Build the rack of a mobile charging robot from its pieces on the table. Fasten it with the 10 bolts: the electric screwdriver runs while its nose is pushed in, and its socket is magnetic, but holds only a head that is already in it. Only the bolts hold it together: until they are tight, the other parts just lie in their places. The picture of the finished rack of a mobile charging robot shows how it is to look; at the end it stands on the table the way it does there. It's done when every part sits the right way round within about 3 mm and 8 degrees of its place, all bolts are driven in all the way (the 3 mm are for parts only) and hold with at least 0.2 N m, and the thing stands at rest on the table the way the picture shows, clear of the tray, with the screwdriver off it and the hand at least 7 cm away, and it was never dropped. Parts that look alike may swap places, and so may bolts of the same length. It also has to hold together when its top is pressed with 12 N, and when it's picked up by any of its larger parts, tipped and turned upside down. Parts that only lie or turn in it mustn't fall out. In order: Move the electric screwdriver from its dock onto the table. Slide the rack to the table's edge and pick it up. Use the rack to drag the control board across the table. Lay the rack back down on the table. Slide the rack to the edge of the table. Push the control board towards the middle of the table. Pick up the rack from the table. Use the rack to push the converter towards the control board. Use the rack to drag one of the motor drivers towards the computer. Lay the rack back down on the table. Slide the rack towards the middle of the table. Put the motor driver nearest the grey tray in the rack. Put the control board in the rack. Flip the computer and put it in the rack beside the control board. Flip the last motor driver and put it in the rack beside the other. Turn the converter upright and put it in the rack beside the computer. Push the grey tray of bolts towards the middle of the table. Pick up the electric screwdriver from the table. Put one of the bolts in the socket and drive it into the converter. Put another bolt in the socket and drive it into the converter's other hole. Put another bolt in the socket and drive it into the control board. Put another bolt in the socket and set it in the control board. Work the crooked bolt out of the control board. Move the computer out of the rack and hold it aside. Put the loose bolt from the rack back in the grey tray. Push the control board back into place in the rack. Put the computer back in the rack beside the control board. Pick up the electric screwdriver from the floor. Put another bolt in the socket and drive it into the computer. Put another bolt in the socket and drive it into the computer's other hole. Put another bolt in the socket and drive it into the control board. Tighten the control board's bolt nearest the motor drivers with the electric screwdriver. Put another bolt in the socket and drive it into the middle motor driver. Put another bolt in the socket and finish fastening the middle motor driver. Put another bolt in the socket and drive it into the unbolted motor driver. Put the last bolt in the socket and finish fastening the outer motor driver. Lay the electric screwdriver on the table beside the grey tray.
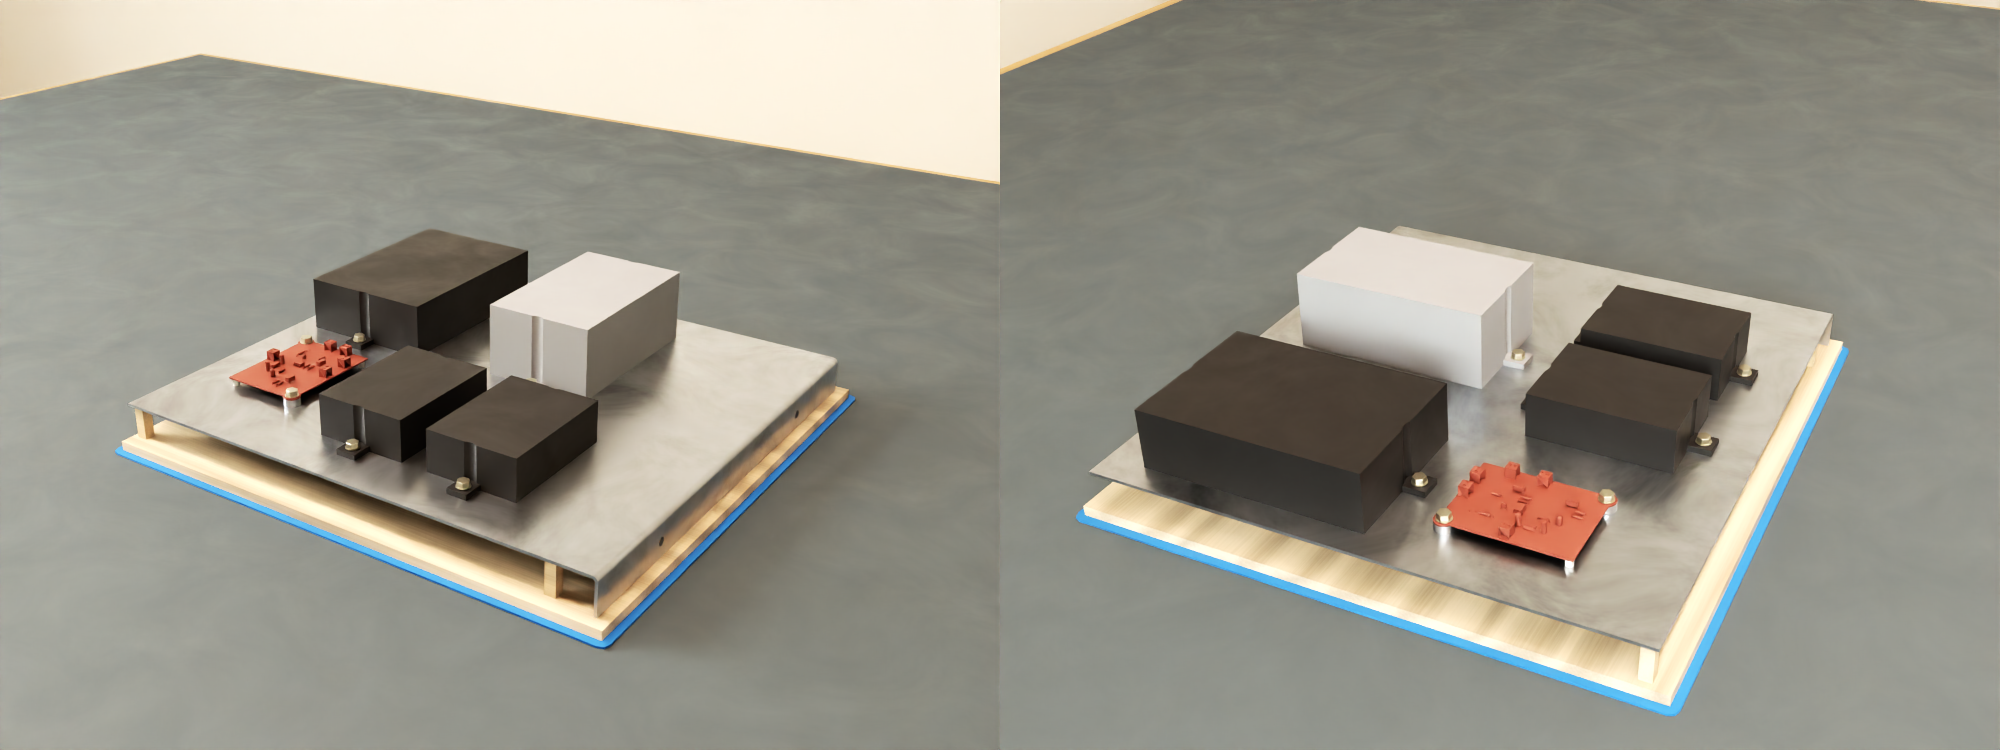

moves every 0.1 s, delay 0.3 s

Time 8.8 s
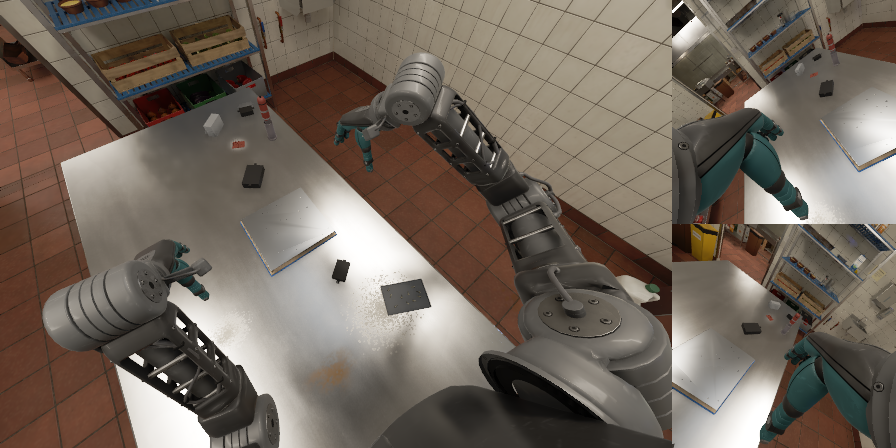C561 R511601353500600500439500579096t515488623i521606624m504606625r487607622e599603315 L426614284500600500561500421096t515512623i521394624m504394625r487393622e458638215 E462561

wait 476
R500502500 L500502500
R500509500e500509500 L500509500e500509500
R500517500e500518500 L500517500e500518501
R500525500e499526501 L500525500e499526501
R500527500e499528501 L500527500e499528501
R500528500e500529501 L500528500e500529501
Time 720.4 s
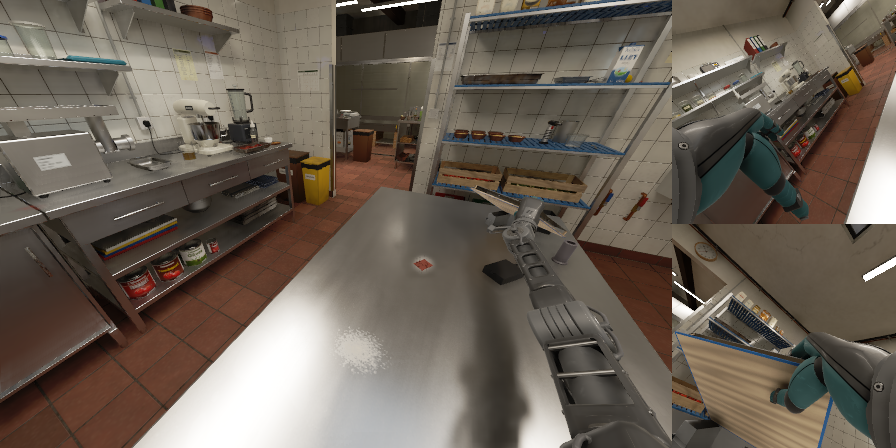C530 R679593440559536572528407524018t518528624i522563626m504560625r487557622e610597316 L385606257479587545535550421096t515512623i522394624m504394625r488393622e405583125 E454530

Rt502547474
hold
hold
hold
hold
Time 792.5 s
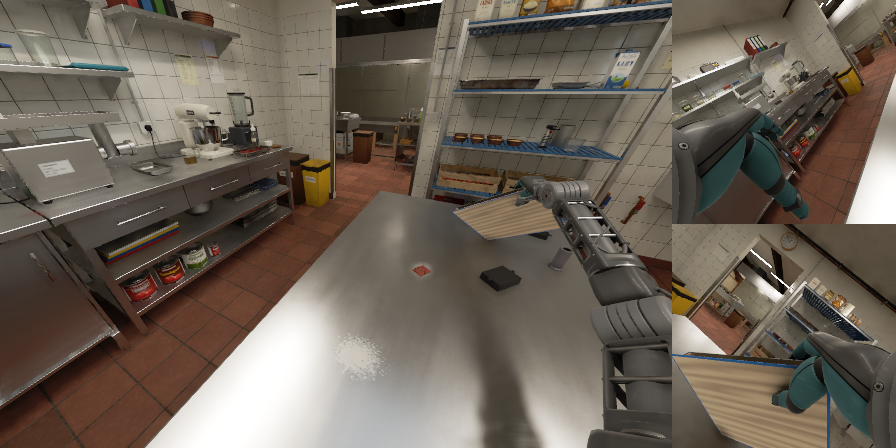C530 R663581437525580555517441579019t515527625i519561625m503560625r487558621e627583308 L387614256478587545536550421096t515512623i522394624m504394625r488393622e410592125 E454530

hold
Ri498475488
Rt504546477
Ri498474488
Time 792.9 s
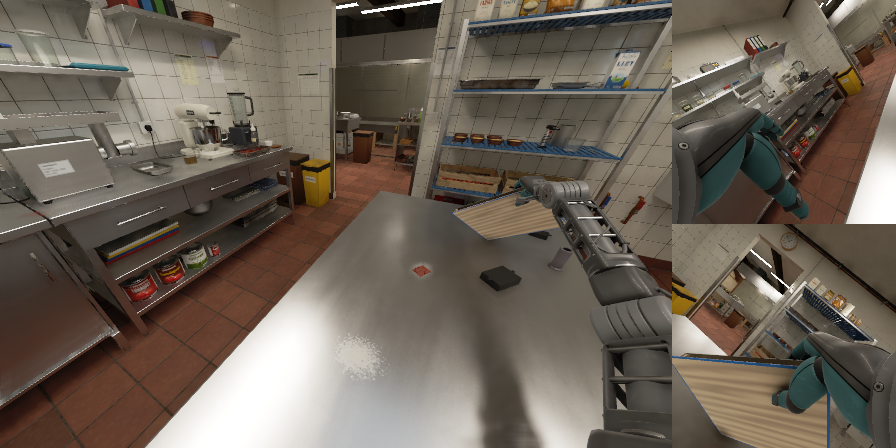C530 R663581437525580555517441579019t515527625i522561625m503560625r487559621e627583308 L387614256478587545536550421096t515512623i522394624m504394625r488393622e410592125 E454530

Ri499473487
hold
hold
Ri497475488
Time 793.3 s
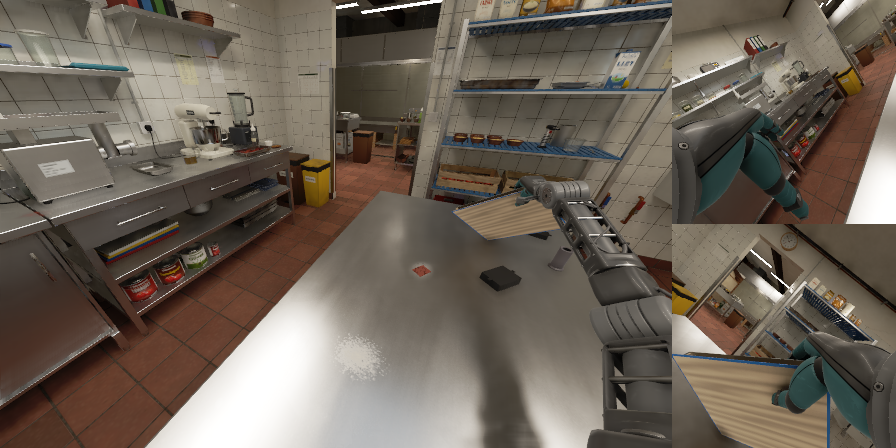C530 R663581437525580555517441579019t515527625i520561625m503560625r487558621e627583308 L387614256478587545536550421096t515512623i522394624m504394625r488393622e410592125 E454530

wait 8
Ri497474488
hold
Ri498474487
Ri500473487
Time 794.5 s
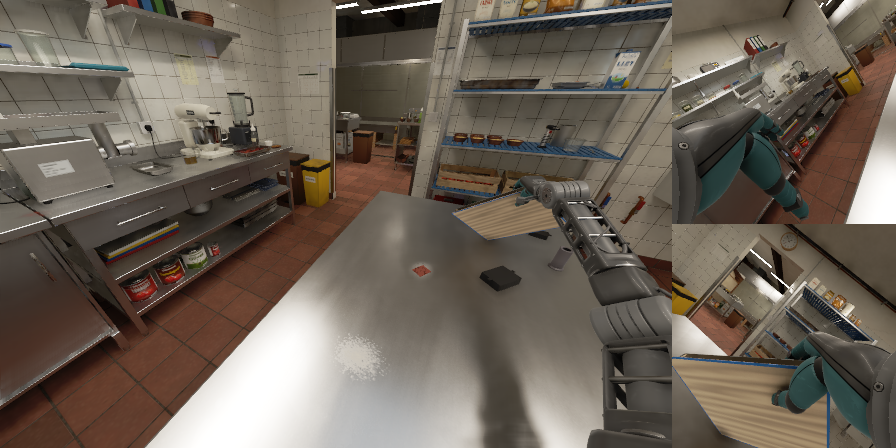C530 R663581437525580555517441579019t515527625i523561625m503560625r487559621e627583308 L387614256478587545536550421096t515512623i522394624m504394625r488393622e410592125 E454530

hold
hold
hold
hold
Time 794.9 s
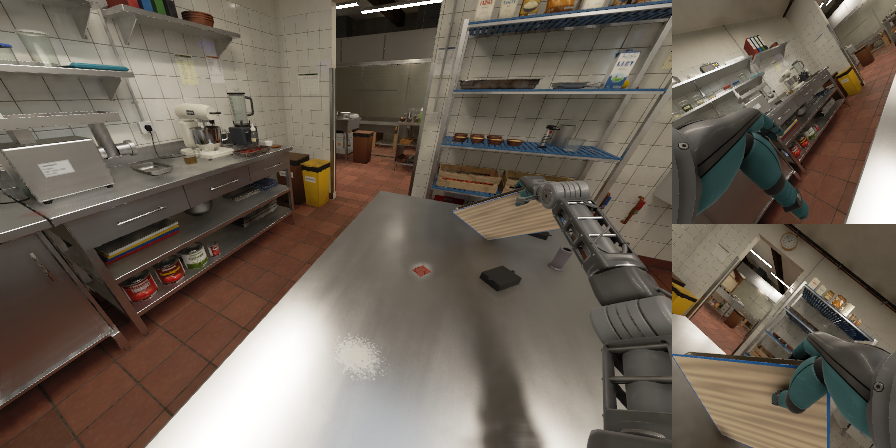C530 R663581437525580555517441579019t515527625i521561625m503560625r487558621e627583308 L387614256478587545536550421096t515512623i522394624m504394625r488393622e410592125 E454530

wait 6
Rt505546476
hold
R502500500500501501500
R504500498501503504500t504546477
R507500497502505506500r501493497
R508501496503505507500
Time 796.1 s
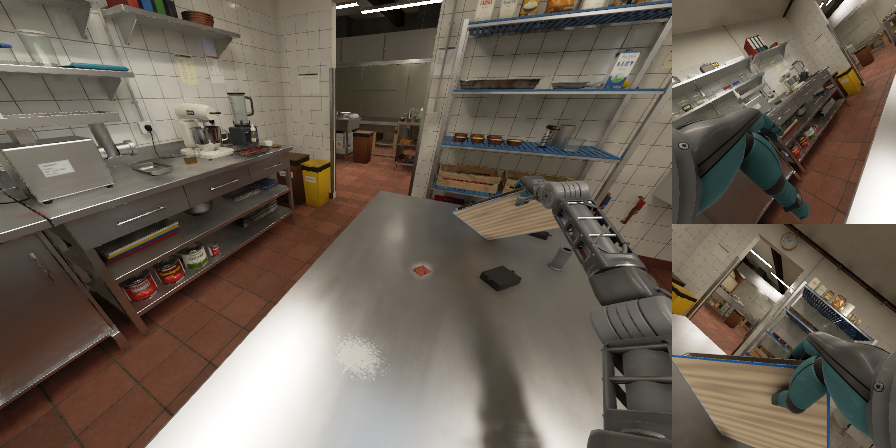C530 R663581437525580555517441579019t515527625i522561625m503560625r487558621e627583308 L387614256478587545536550421096t515512623i522394624m504394625r488393622e410592125 E454530

R507501496502506507500
R507501496502506507500e498504502
R507501496502506507500m501493498 Le500500500
R506502496503506508500
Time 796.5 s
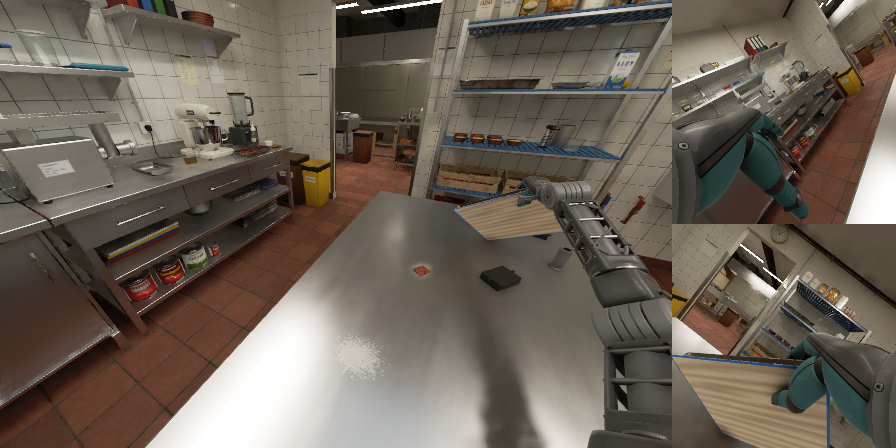C530 R665581436522580556525440576019t515527625i522561625m503560625r487558621e627584307 L387614256478587545536550421096t515512623i522394624m504394625r488393622e410592125 E454530

R507503495502506507500
R509503495502506507500r501494498
R508503495502506507500
R507504495502506508500e502497498
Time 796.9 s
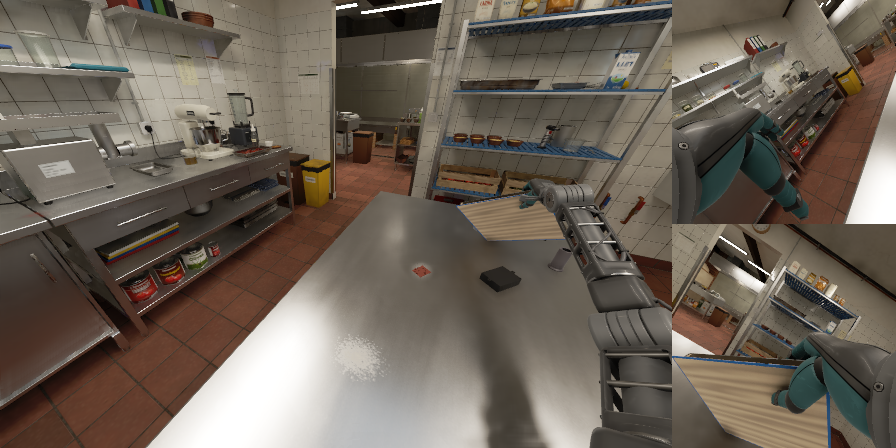C530 R667583434519580556537441572019t515527625i522561625m503560625r487558620e627588307 L387615256478587545536550421096t515512623i522394624m504394625r488393622e410592124 E454530

R507504495501506508500 Le500500500
R506504495501506508500e502499499
R506504494502505507500 Le499506500
R505504495503505507500t505547476e503500497
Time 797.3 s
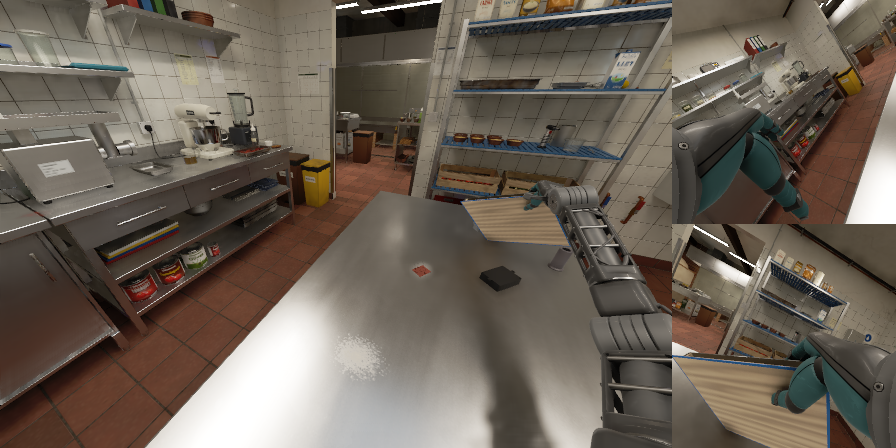C530 R670583432516580557549443566019t515527625i522561625m504560625r487558621e627589306 L387614256478587545536550421096t515512623i522394624m504394625r488393622e410591124 E454530

R505505494502506507500 Le500505500
R505504494502506508500e503499497
R505505494503506507500 Le500505500
R505505495503505507500
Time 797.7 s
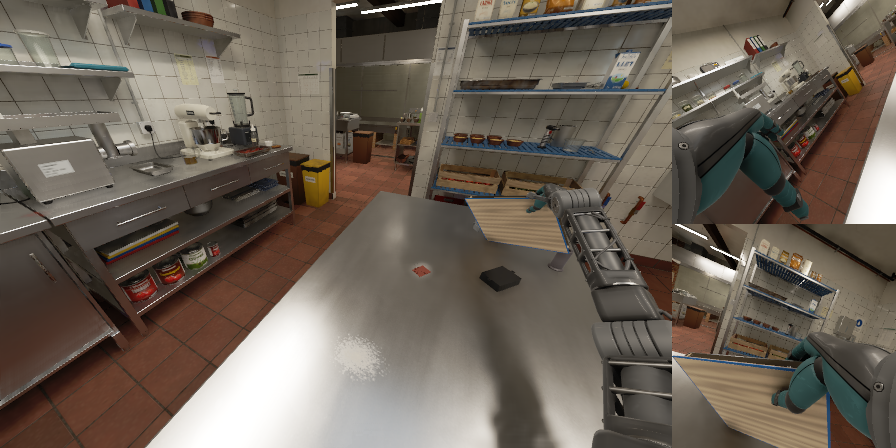C530 R672585429512580559559447560019t515527625i522561625m504560625r487558621e628592304 L387615256478587545536550421096t515512623i522394624m504394625r488393622e410591124 E454530

R504505494502505507500e502503498
R505505495502506508500m501493497 Le499500500
R504505495503506507500e503502498
R503506494503506507500 Le499504500
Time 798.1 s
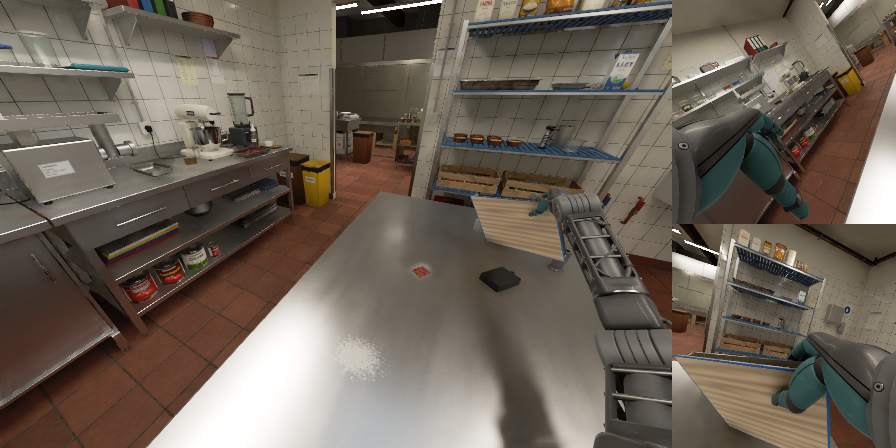C530 R674587426510578561569450553019t515527625i522560625m504560625r487558620e629595302 L387616256478587545536550421096t515512623i522394624m504394625r488393622e410593124 E454530

R503505494503506507500e503501497
R502505494503506507500 Le500504500
R503505495503506507500
R502506494503505507500t506547476
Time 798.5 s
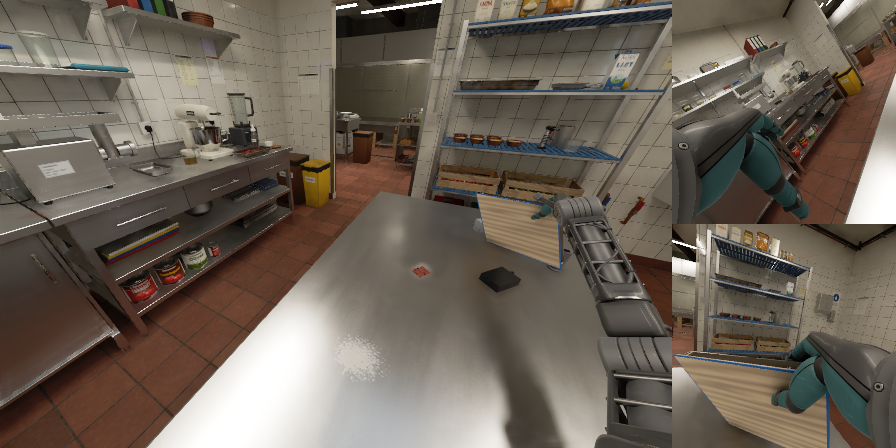C530 R676589424508577564578455544019t515527625i522560625m504560625r487558621e630597301 L387615256478586545536550421096t515512623i522394624m504394625r488393622e410592124 E454530

R503506494503506507500e502502497
R501506495503506507500
R501505495503506507500
R501505495503505507500
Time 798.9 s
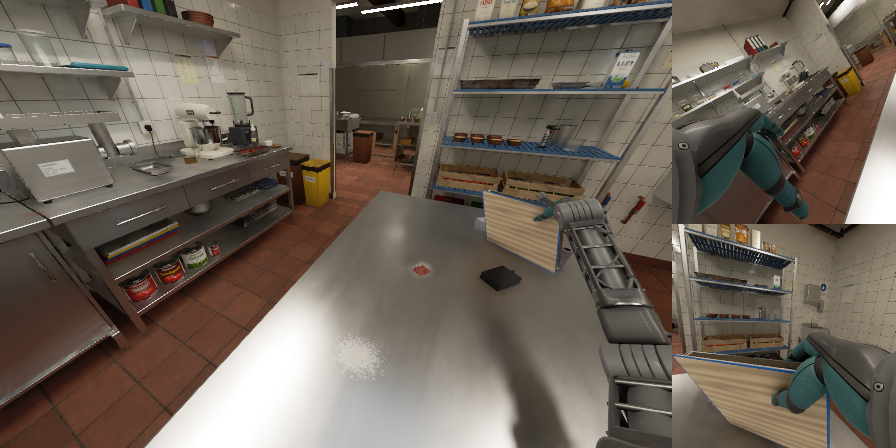C530 R676590421506574567585461535019t515527625i522560625m504560625r487558621e630600299 L387614256478587545536550421096t515512623i522394624m504394625r488393622e410591125 E454530

R501505495504505507500
R501505496504506506500
R500504496503506506500
R500504496502505506500
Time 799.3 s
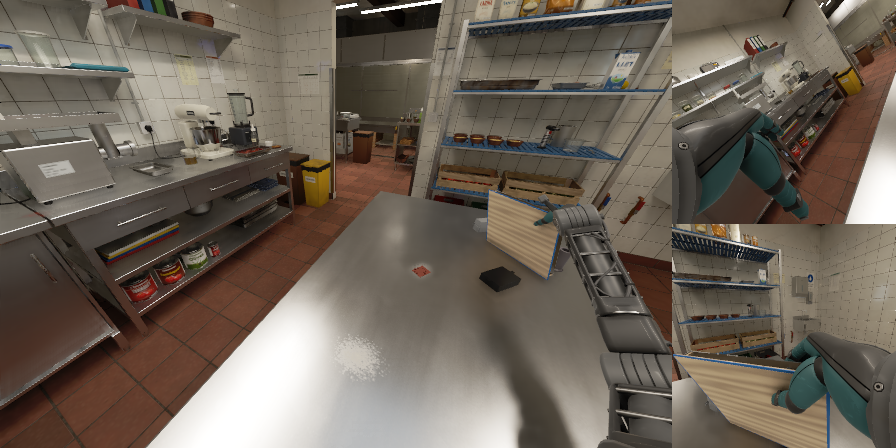C530 R677594418506572570591468526019t515527625i522560625m504560625r487558621e631603297 L387615256478587545536550421096t515512623i522394624m504394625r488393622e410592125 E454530

R500503497502504505500
Rt507547476
hold
Rm500492497
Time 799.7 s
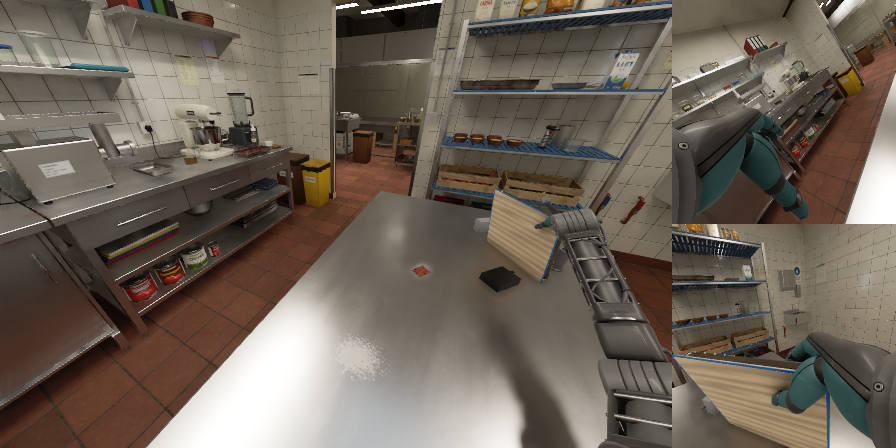C530 R677596416506569572595474517019t515527625i522560625m504560625r487559621e630606296 L387615256478587545536550421096t515512623i522394624m504394625r488393622e410592125 E454530

hold
hold
Rt508547475
hold
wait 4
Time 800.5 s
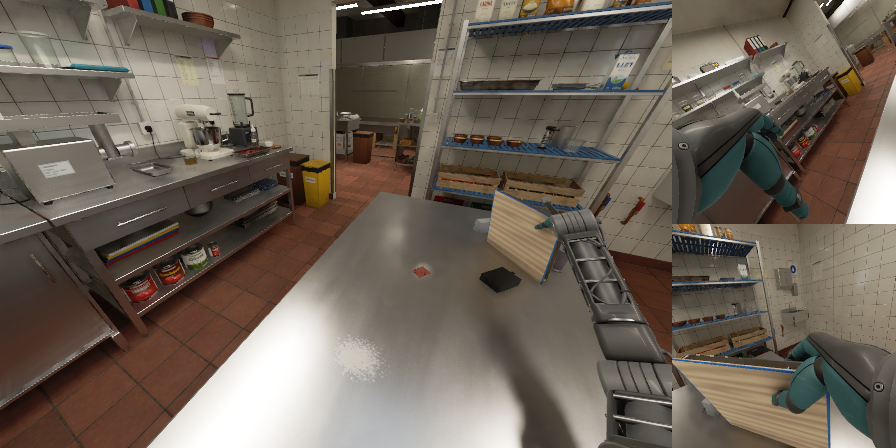C530 R677596416506568573596476515019t515527625i522560625m504560625r487559621e630607295 L387615256478586545536550421096t515512623i522394624m504394625r488393622e410592124 E454530

hold
hold
hold
hold
Rt508547475
hold
hold
Rt509548475
hold
hold
hold
hold
hold
hold
hold
hold
hold
hold
hold
hold
hold
hold
hold
Rr501492497
hold
Rt509548474
hold
Rr501493497
hold
hold
Rt509548474
Rr500494498
hold
hold
Rt510548474
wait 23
Ri497475488
hold
hold
hold
hold
hold
hold
hold
hold
hold
hold
hold
hold
hold
R500503500498500503500t508539484i498481492m500494498r501495498
Rt503514497i499493498m500498500r500498500
Rt500499500i500501500m500501500r500501500
Rt500497500i499504500m500503500r500503500
R500503500t500496499i500506500m500505500r500505500
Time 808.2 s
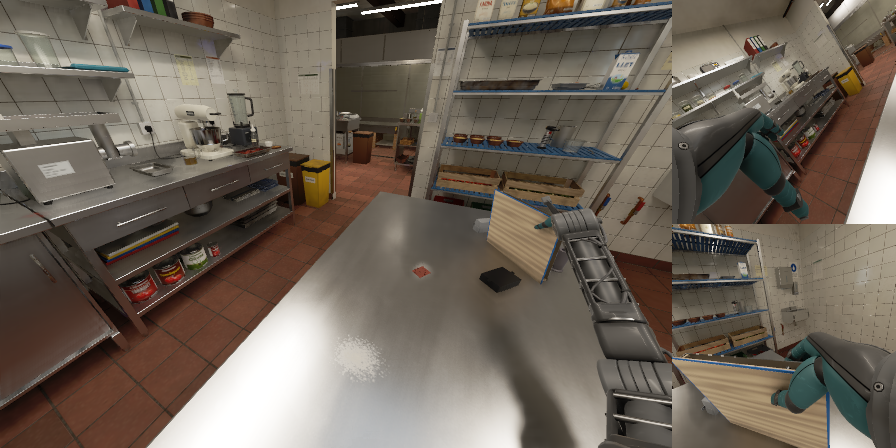C530 R677596416505569572596477516019t516526625i523560625m504560625r488560620e630606296 L387615256478586545536550421096t515512623i522394624m504394625r488393622e410592124 E454530

Rt499498499i499507500m500507500r500507500
Rt499501499i499504500r500505501
Rt498503500m500502500
Rt499505500r500501501
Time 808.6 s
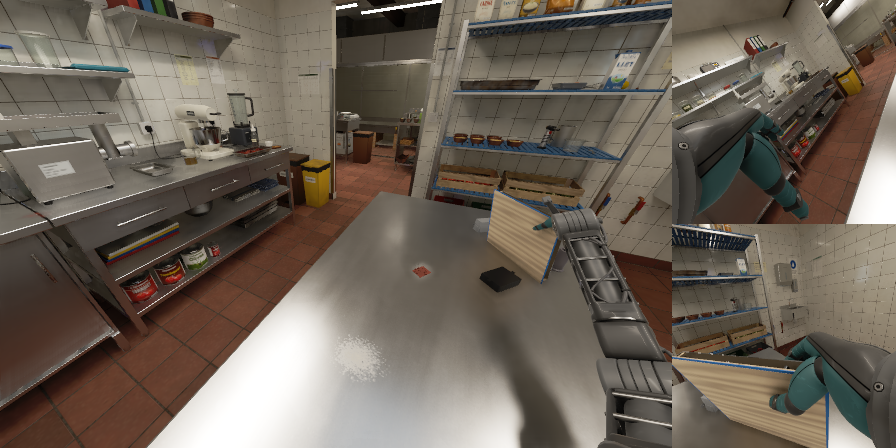C530 R677597416504570571596478516028t516522625i523565625m504564626r488564621e630606296 L387615256478587545536550421096t515512623i522394624m504394625r488393622e410592124 E454530

R500500497500501500500t499505500
R500501494498501501500t499505500
R501502492497502501500
R501504494497502501500t499504499
R502506497498502501500
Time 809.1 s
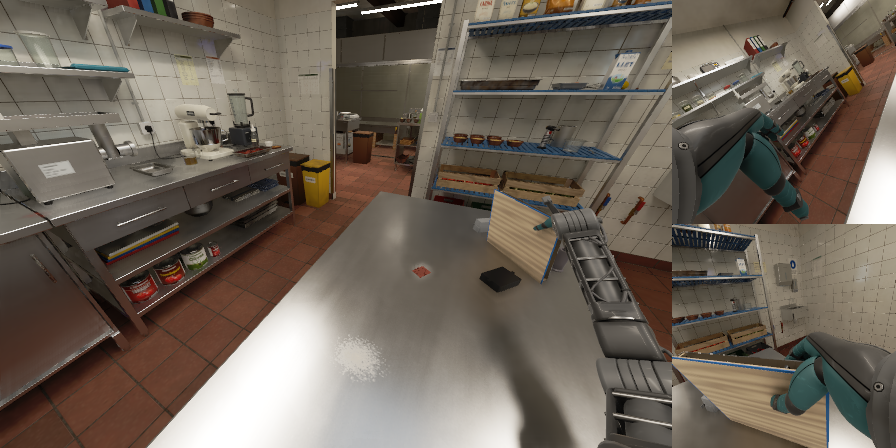C530 R677597415505570572596478515029t515524625i522568625m504568626r488568622e630606296 L387615256478586545536550421096t515512623i522394624m504394625r488393622e410592124 E454530

R501507501498501501500e503497500
R501507504
R501505506
R501502505
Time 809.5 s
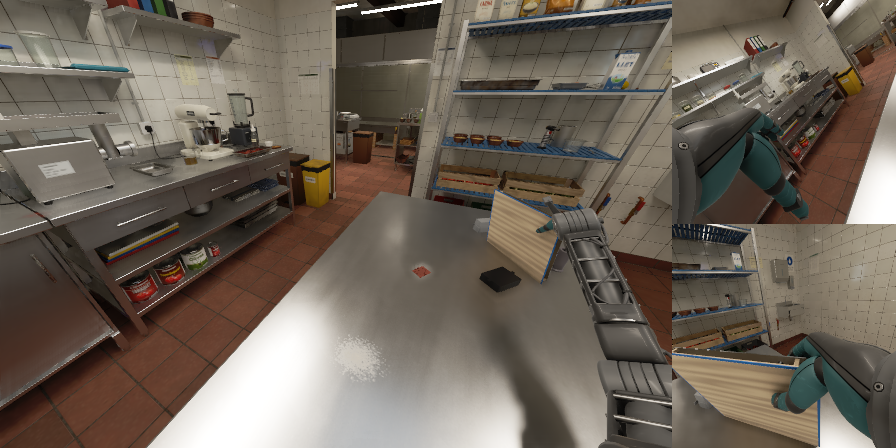C530 R677599413505572569597480513026t515527624i522568625m504568626r488568622e630607295 L387615256478586545536550421096t515512623i522394624m504394625r488393622e410592124 E454530

hold
Rt501501500
Rt501500500i499497501m500494500r500494500
Rt501499501
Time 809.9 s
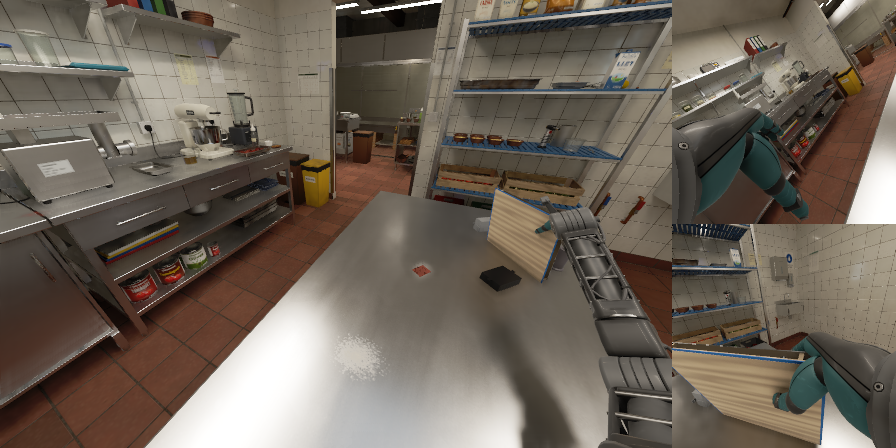C530 R678600415505573568597481513026t514527624i522568625m504568626r488568622e630604296 L387614256478586545536550421096t515512623i522394624m504394625r488393622e410591124 E454530

Rt501499500i500496500m500494499r500494500
Ri500494499m500500499r500499499
Ri500494500
Rt500501500i499500500m500499500r500498499
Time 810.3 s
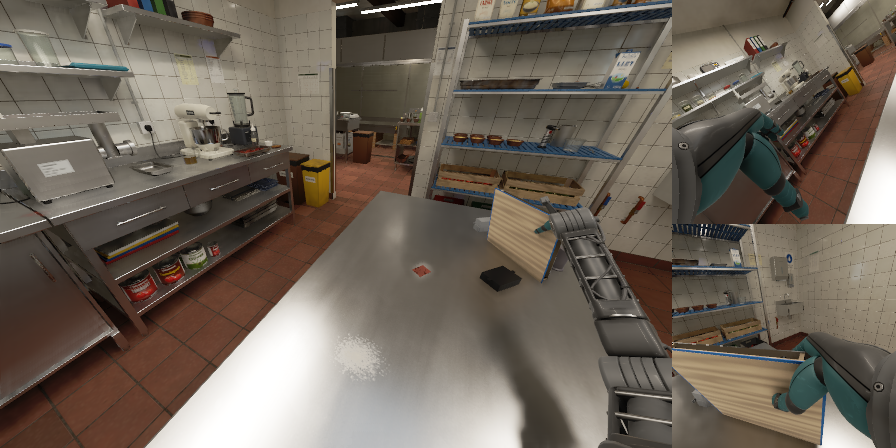C530 R678600415505573568597481513024t514526625i521565626m504564626r488564622e630604296 L387614256478587545536550421096t515512623i522394624m504394625r488393622e410592124 E454530

Rt502518495i500492497m500493498
Rt504534487i499482492m501489496r500496499
Rt506543479i499475489m501486494r500493498
hold
Rm500485493r501493498
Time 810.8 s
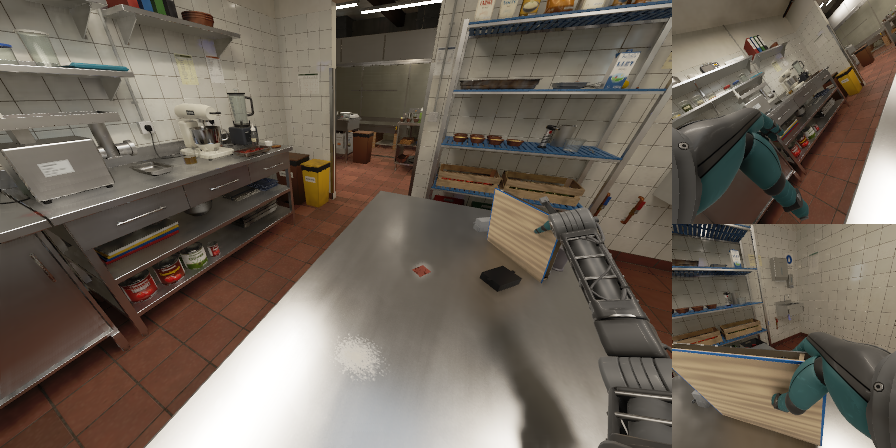C530 R678600415506573568597480513021t515527624i521563625m504563626r488564622e630604296 L387614256478587545536550421096t515512623i522394624m504394625r488393622e410592124 E454530

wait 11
Rt505541479
hold
hold
Ri498475489
hold
hold
hold
hold
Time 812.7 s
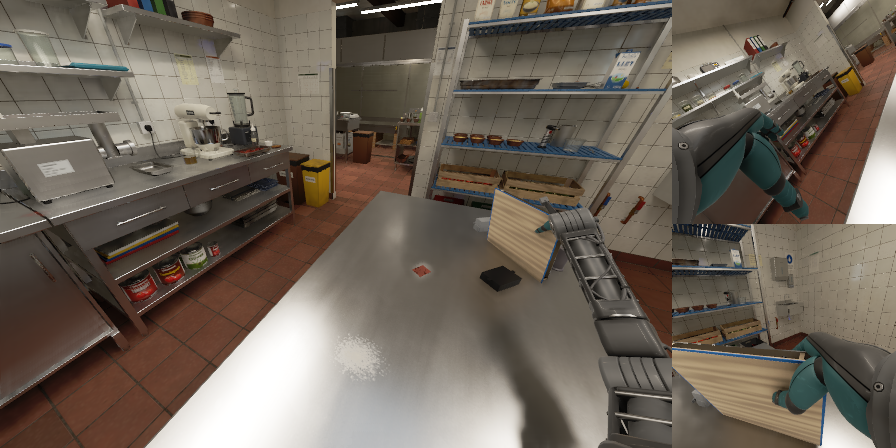C530 R678600415506573568597480513019t515529624i520562625m503563625r488563622e630604296 L387614256478587545536550421096t515512623i522394624m504394625r488393622e410592124 E454530

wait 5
Rr500493498
hold
Rt506541480
hold
hold
hold
Ri503475489
hold
hold
